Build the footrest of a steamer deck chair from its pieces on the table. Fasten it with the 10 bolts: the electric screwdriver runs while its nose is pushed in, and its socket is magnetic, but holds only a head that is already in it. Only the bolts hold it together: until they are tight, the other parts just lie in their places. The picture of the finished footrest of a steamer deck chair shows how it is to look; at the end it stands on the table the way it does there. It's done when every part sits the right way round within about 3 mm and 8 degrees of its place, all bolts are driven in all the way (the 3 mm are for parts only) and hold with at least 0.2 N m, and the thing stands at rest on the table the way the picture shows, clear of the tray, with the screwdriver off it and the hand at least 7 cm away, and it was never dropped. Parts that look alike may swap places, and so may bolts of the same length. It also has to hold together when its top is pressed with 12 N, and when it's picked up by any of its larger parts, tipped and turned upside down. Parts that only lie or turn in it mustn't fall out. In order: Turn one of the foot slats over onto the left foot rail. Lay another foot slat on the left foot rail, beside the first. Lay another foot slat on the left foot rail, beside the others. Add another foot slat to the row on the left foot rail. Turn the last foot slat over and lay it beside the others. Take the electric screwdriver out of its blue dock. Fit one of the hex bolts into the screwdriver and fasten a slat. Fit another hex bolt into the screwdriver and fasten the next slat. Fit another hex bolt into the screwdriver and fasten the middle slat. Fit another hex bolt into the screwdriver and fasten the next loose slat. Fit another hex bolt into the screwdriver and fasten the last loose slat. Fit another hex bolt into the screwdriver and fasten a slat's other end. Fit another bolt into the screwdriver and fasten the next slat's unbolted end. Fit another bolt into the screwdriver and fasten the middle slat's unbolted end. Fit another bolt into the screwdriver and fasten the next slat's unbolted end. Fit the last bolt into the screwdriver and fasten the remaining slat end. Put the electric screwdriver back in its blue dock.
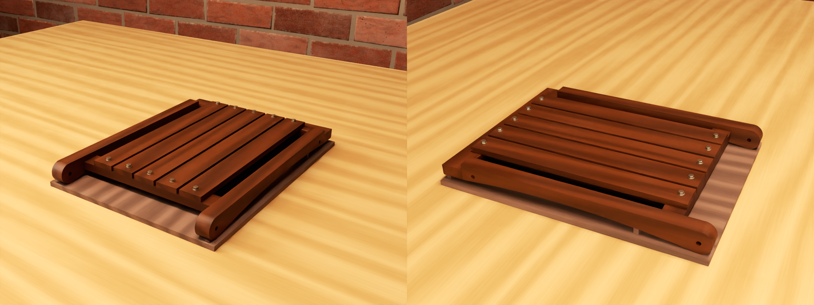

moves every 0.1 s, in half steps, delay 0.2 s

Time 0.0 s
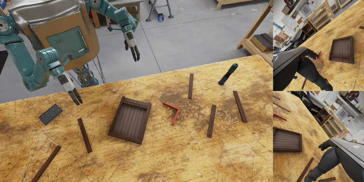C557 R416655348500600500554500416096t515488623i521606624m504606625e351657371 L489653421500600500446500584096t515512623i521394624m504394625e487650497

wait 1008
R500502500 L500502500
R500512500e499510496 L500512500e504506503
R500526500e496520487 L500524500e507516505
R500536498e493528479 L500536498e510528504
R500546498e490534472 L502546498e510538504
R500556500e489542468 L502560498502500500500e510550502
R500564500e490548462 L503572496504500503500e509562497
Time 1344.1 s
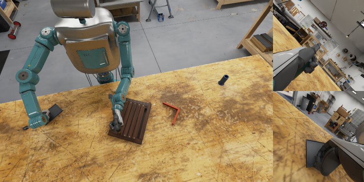C557 R333739347486599496473500596000t518539605i519552607m506544572e329664385 L458680305436496423423504563000t565405580i522468566m505471564e479702426

R500498500t500502500m500500497
R500490500m500500497
R500482498i500498499
R500478498
R500482500t500501499m500500501 L502518500
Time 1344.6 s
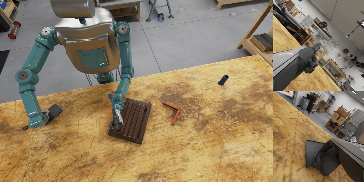C557 R333738347486599496473500596000t518539606i519551608m506544568e328663385 L458680305437496423423504563000t565405580i522467566m505471564e479702426

hold
hold
Rm500500501
hold
hold
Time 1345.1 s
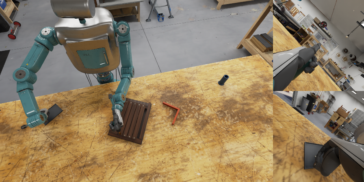C557 R333735347486599496473500596000t518538606i519551608m507544569e327662385 L458680305436496423423505564000t565405580i522468566m505471564e479702426

L502512498
L502504498
L486504498499500494500
L460512497502500478500
L442522496503500468500
Rm500500501 L438528496504500466500e477496494
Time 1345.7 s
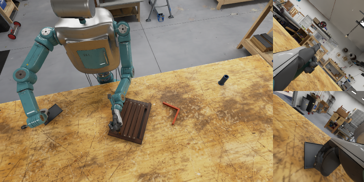C557 R333735347486599496473500596000t518538606i519551608m507544569e327662385 L454681305436501423423510564000t565405580i522468566m505471564e478702426

L440532496504500464500e489494490
Rt500501500 L442534495502500464500e494492489
L456524497502500474500e498492489
L476506498502500488500e506492491
L492498499
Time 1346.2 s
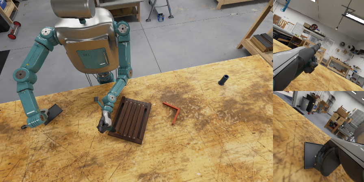C557 R333735347486599496473500596000t518538606i519551608m507544570e327662385 L439687304440522423430531564000t565405580i522468566m505471564e474700423

L496494499
hold
hold
hold
hold
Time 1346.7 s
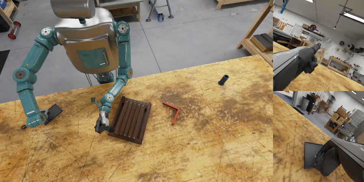C557 R333735347486599496473500596000t518538606i519551608m507544570e327662385 L438687304440522423430532564000t565405580i522468566m505471564e475700422

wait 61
R500498500 L498496500
R500494500 L496488499
R502488500500498500500 L489478502500502498500
R504484499496494499500 L485472506502504498500e514490490
R508480499492490497500 L480470509502506500500e518490491
R512478500489484494500 L477472515502508500500
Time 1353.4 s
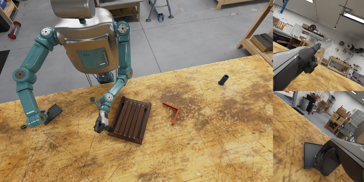C557 R334734347486599496472500596000t518538606i519551608m507544570e326661385 L436684304439522424430532565000t565405580i522468566m505471564e475699421

R514480498487480494500 L474476520504510503500
R519482497485476491500 L474478522504512503500
R521484497483472491500 L476482524504514503500
R521486497481470491500 L473484526504516503500e529494497
R521486497482470489500 L473484526503516505500
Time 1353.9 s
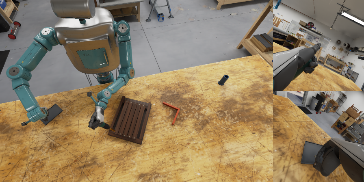C557 R338728345493598482456513589000t518538606i519551608m507544570e318656388 L430677309432521430435528571000t565405580i522468566m505471564e480698420

R521486497482470489500 L473484526503514505500
R521486497482472489500 L475484526504514503500e523492496
R521488497482472489500 L475484526504514503500
R521490497482472489500 L475482526504514503500
R521490497480472487500 L473482526503516505500e521488493
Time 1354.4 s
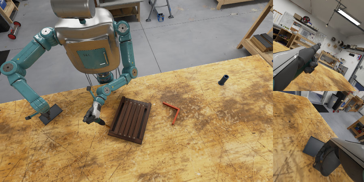C557 R344725344509593465436532570000t518538606i519551608m507544570e310654393 L423673316423520440444524579000t565405580i522468566m505471564e485697420

R520488499480472487500 L473484526503516505500
R520488501482472487500 L474486524504514503500
R520490499482472487500 L474484524504514503500
R519492497480472485500 L474484524504514503500e515488492
R519492497480472485500 L474484524503514505500
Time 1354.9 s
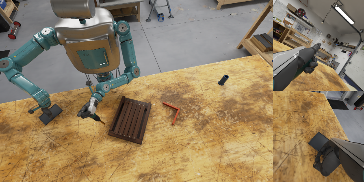C557 R350721343530584455426551544000t518538606i519551608m507544570e303652398 L415669323415517451454519587000t565405580i522468566m505471564e489695419

R520490499482472487500 L473484526503514505500
R520490499482472487500 L471484526504514503500e513486492
R520490499480474485500 L473484526504514503500
R520492501481474483500 L473484526503516505500
R520494501481472483500 L474482524501516504500
